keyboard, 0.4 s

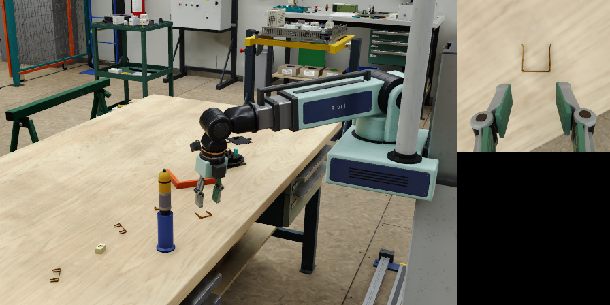R -45 664 1473, -9 99 13, 82 0 57, 44. Base. Camera 1488, 1 34 94, 100 -2 0

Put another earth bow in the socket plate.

> f34 w3 e2
